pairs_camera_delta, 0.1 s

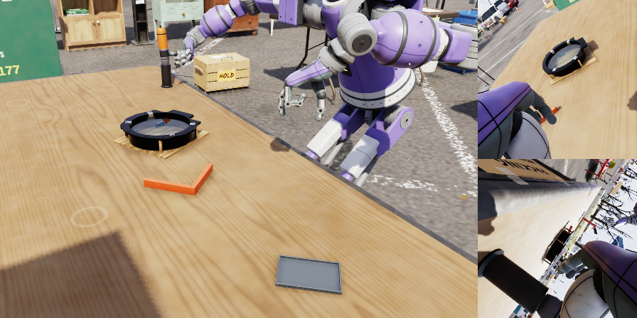R -280 -404 1715, -80 38 -46, 59 51 -62, 96, tips 15 -12 123, 21 104 125, 4 106 125, -12 107 121. L 146 -108 1006, -2 89 45, 95 17 -28, 47, tips 15 -4 123, 15 -89 124, 6 -44 74, -10 -40 66. Base. Camera 531, 2 -89 -45

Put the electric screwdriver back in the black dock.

R: position x=+27 y=-8 z=+17 rotation rx=-0.1 ry=-0.1 rz=+0.0 thumb thumb_x=+0 thumb_y=+0 thumb_z=+0 index index_x=+0 index_y=+1 index_z=+0 middle middle_x=+0 middle_y=+0 middle_z=+0 ring ring_x=+0 ring_y=-1 ring_z=+0 | L: position x=+0 y=+0 z=+0 grip=-1 thumb thumb_x=+0 thumb_y=+0 thumb_z=+0 middle middle_x=+0 middle_y=+0 middle_z=+0 ring ring_x=+0 ring_y=+0 ring_z=+0 | base forward=+0 left=+0 turn_left=+0.0
